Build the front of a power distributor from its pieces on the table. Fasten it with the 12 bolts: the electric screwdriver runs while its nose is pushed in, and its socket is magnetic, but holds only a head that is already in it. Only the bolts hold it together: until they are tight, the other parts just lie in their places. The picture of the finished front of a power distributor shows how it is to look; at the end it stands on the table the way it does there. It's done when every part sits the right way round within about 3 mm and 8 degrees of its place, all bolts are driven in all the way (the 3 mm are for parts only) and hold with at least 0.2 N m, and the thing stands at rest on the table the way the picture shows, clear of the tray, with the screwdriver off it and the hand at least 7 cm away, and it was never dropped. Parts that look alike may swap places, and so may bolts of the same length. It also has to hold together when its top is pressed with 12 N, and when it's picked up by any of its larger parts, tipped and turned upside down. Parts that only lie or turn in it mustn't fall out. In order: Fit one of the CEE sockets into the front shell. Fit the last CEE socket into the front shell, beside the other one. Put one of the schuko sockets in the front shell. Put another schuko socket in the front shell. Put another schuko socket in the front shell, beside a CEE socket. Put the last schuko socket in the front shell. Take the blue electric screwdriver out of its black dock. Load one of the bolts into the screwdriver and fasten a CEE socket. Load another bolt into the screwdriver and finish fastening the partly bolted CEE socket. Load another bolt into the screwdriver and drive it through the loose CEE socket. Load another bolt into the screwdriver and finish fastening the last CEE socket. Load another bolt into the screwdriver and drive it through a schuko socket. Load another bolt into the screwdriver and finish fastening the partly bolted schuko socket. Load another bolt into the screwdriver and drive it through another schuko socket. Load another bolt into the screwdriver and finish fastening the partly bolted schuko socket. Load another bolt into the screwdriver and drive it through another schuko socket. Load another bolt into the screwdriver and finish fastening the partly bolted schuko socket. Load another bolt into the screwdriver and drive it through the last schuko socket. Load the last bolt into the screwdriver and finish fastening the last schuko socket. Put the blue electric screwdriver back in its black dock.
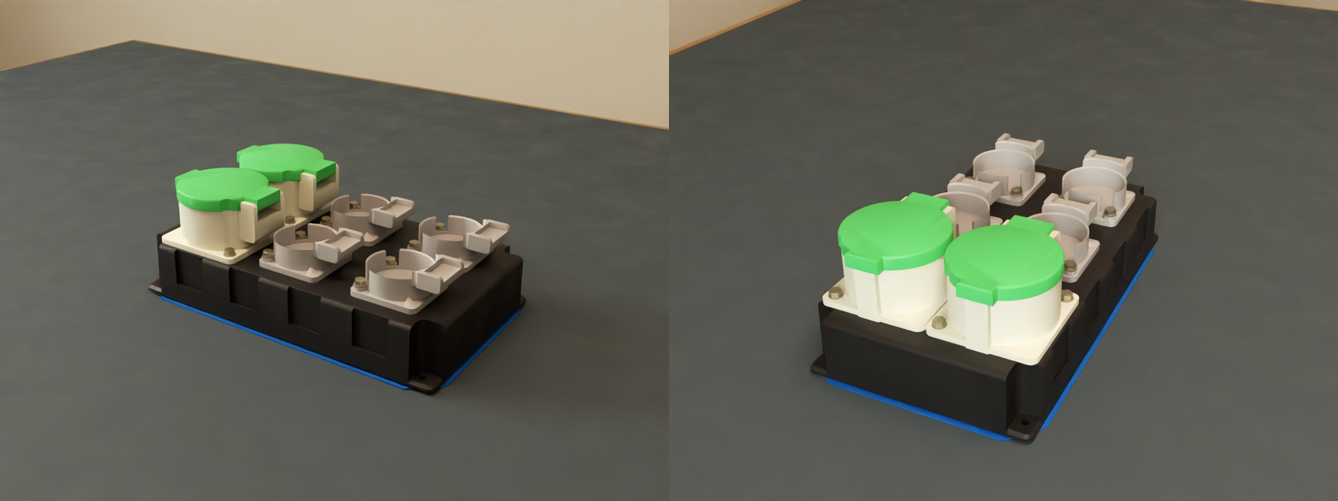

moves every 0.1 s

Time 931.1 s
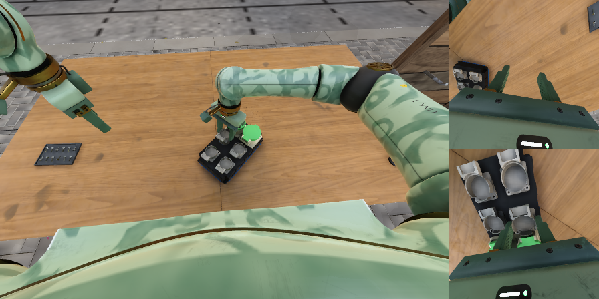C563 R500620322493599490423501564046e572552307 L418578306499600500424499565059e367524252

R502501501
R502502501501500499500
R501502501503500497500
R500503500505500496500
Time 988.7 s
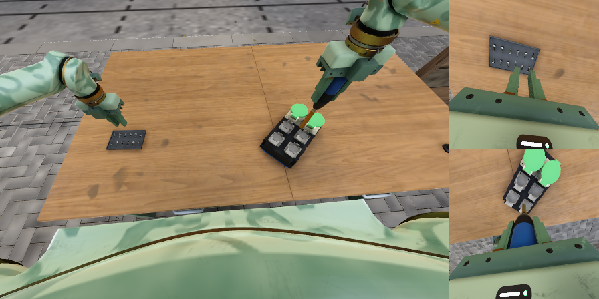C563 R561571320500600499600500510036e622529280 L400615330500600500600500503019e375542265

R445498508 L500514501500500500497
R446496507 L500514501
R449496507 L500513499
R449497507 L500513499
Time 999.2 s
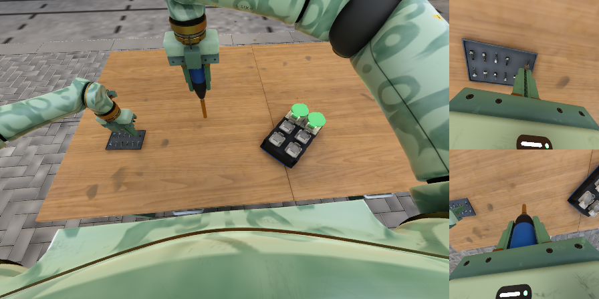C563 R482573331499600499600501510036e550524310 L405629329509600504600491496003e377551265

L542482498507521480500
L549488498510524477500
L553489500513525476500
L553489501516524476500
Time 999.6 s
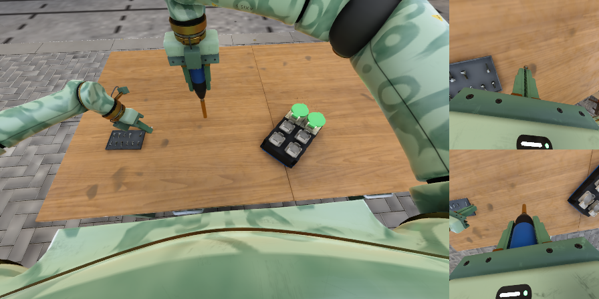C563 R482573331499600499600501510036e550524310 L425624329542590509585465460003e376553262

L553489502518523476500
L553489502520522476500
L552488502521521476500
L551488500522519476500
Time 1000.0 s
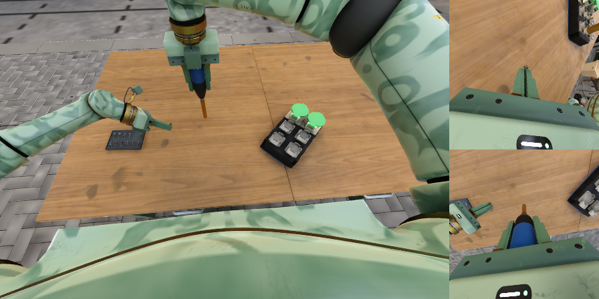C563 R482573331499600499600501510036e550524310 L447620331572568513553458426003e378562260

L550487499524518476500
L550487498525517476500
L549487497526515477500
L548487496526512477500
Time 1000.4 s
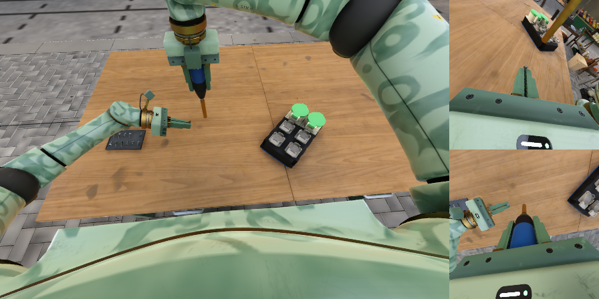C563 R482573331499600499600501510036e550524310 L468615330593535512521477405003e386575260

L546487494525510478500
L537490495520508483500
L525494497514505489500
L513497499508502494500
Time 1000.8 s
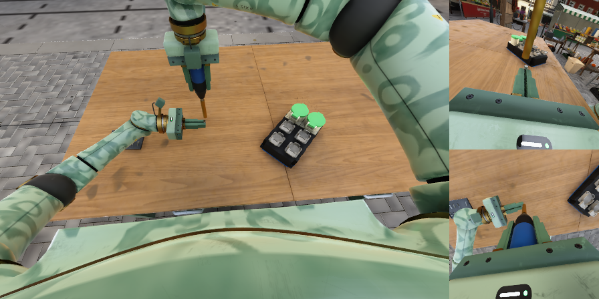C563 R482573331499600499600501510036e550524310 L481612329599512508508499400003e398586260

hold
hold
hold
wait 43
R500499499
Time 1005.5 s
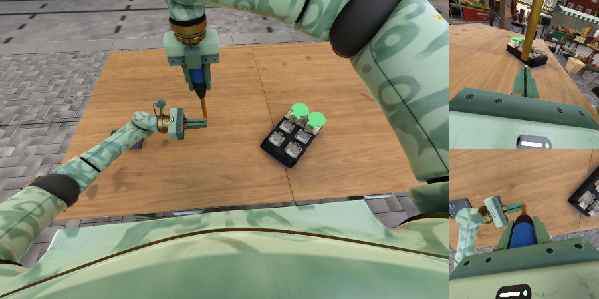C563 R482573331499600499600501510036e550524310 L482612330599510509509500400003e399586260

R500501497
R500504496
R500505496
R500506497 L500499499
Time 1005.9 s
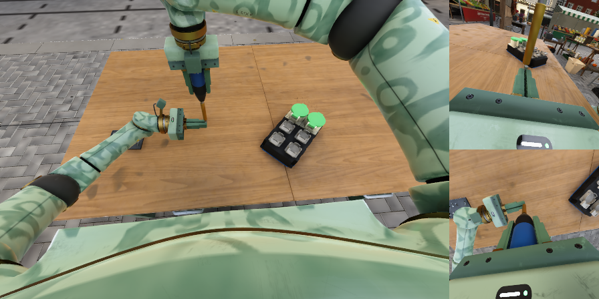C563 R482575330499600499600501510036e551525310 L482612330599510508509500400003e399586260

R501505498
R501504498
R501504498
R500505498 L500498500500500499500
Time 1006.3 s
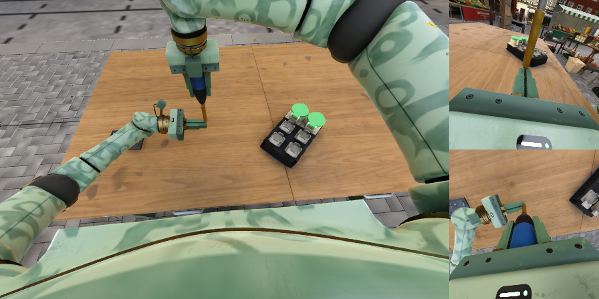C563 R482577329499600500600501510036e551526310 L482612329599511508508500400003e399586260

R500506499
R501507499 L501496500
R501507498
R500507498
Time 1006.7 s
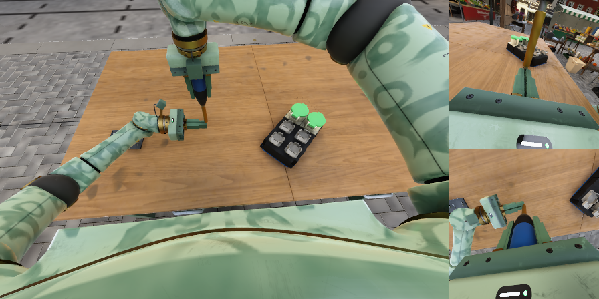C563 R482578329499600499600501510036e551527310 L482613329599511508509500400003e399586260

hold
hold
R501504499500500500490
R501503499500500500490
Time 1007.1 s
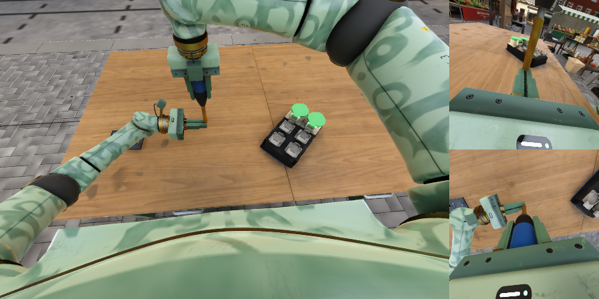C563 R482579329499600499599501510036e551528310 L482612329599511508508500400003e399586260

R501503499500500500490
R500503499500501500490
hold
R500502499
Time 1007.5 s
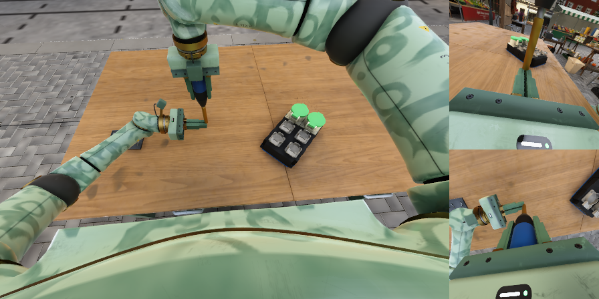C563 R482579329500600499600500510036e551528310 L482612329599511508508500400003e399586260

R500499499
R500497498
R499498498
hold
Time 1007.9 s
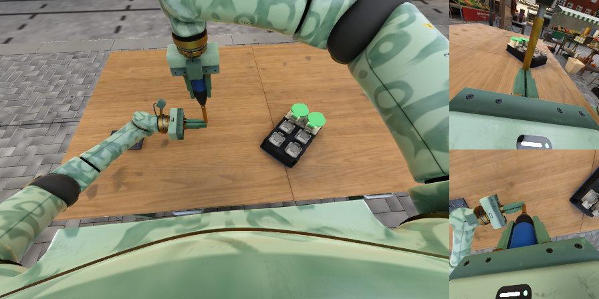C563 R482578329500600500600500510036e551527310 L482612330599510508508500400002e399586260

hold
hold
hold
hold
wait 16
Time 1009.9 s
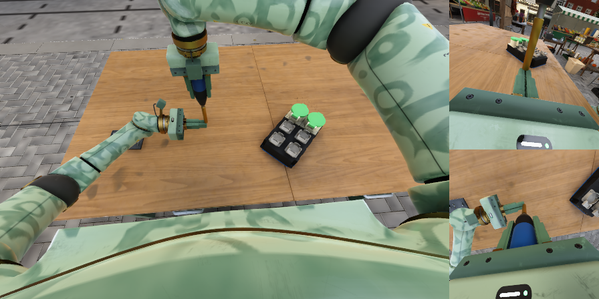C563 R482578329500600500600500509036e551527310 L482612329599510508508500400002e399586260

hold
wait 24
L500499499500500500515
hold
R500500499
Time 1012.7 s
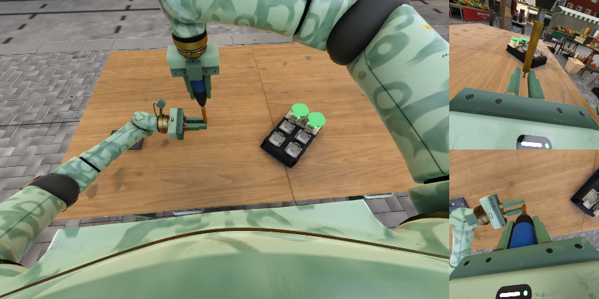C563 R482578329499600499600501509036e551527310 L482612329599510508508500400017e399586260

hold
hold
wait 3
R500497500
R501493500 L495499500
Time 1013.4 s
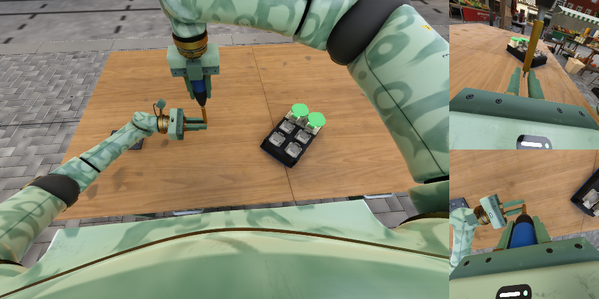C563 R482578329499600499600501509036e551527310 L482612329599510508508500400017e399586260

R506489500 L489499499
R517486501e516495501 L478498499497499503500
R529486502 L469499498492498507500
R541491503 L462503499487496512500
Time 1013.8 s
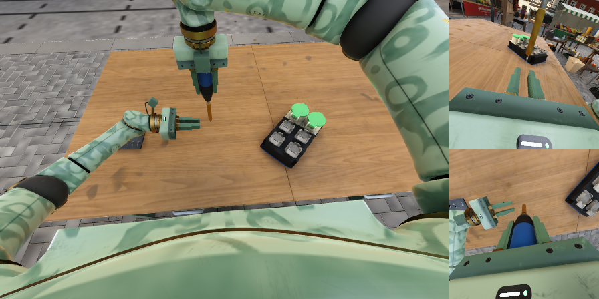C563 R489574330499600500600501510036e558525311 L473612329598515509510495401017e393583258

R549496503500500499500 L459507499483494515500
R553499503 L459509500480492518500
R553500503 L459510500478491520500
R552501504e545507490 L459509501479488521500
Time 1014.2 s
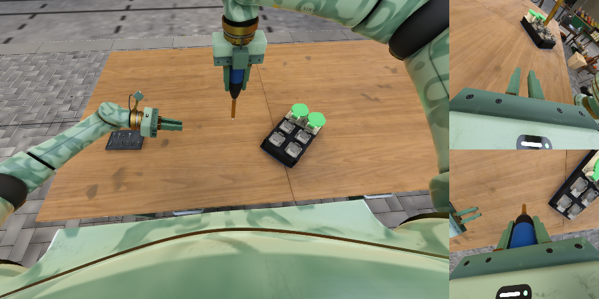C563 R509573331499600500600501510036e577525309 L456615329590542512525472407017e382572257

R551501505 L458508502480486520496
R550500504500500499500 L457508502481485520500
R549499503 L457508502481484521497
R549499503 L457508501482483521500
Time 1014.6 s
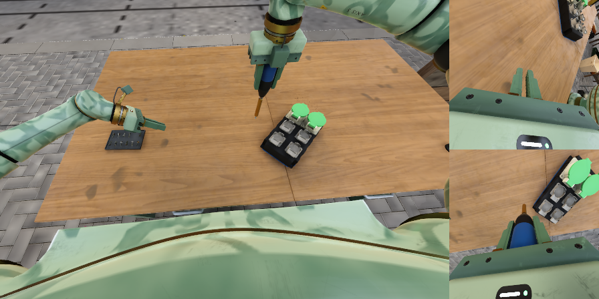C563 R530573333500600500600500510036e594527302 L438618329571570513554460426009e375560256

R549498504 L456507501483483521500e494476506
R549499504 L455507501484482521500
R550500504 L454507501485481521500
R551500504501500499500e529508477 L455507501486481521500
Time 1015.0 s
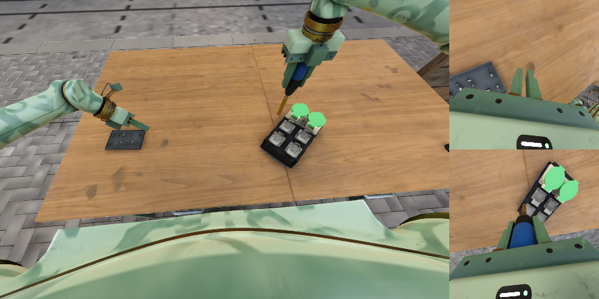C563 R551573335499600500600501510036e608528294 L418621329543590510582466453009e373552258

R551500504 L456506502487480521500
R550501504 L457507502489480521500
R547503504 L460508501492480520500
R539507503 L467511500495484517500
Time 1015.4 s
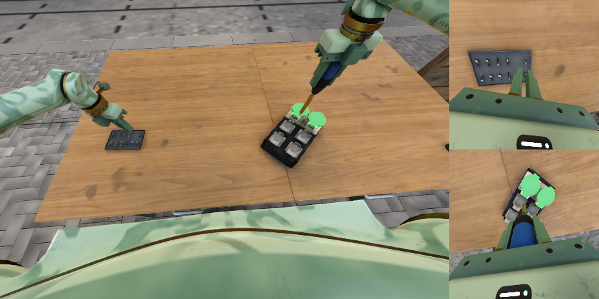C563 R571574337500600501600500510036e619531284 L400623330514599504598487484009e374548262

R529511502 L476513500496488513500
R516511501 L487512500497494508500
R506508500 L495510499499497504500
R501503499
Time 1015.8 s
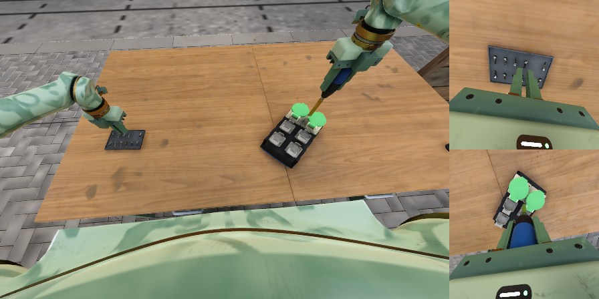C563 R580579338500600501600500510036e622533280 L394628330500600501600500496009e376549264

L500501499
hold
hold
hold
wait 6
